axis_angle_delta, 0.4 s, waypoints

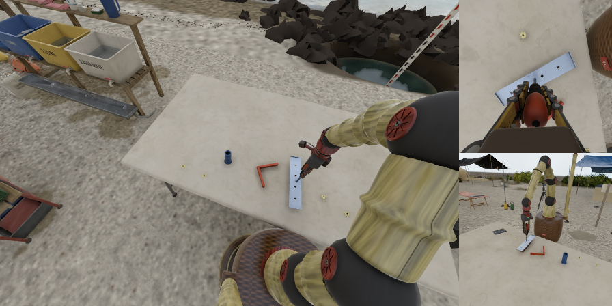R 468 -105 169, -2 1 -100, -87 49 2, 31. Base. Camera 42 202 942, 52 8 -85, 16 -99 0

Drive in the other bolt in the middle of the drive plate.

position: -0.1 -0.1 0.3; rotation: 0.14 -0.99 0.00 0.4; gripper: 1.5
